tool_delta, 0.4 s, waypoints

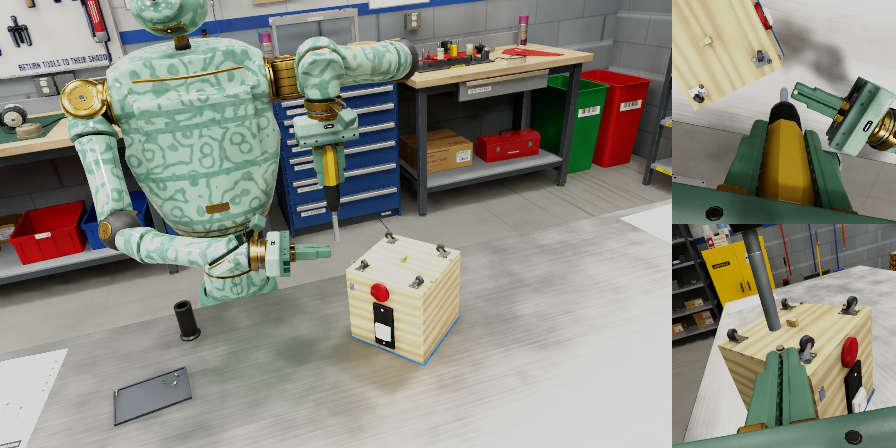R -70 510 865, 99 9 9, 9 0 -100, 2. L -42 348 869, -1 100 1, -97 0 -26, 28. Base. Camera 730, -4 46 89, 100 9 0

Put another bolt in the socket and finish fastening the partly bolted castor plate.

R501498503500500500498 L500501499500500500472 B500500500
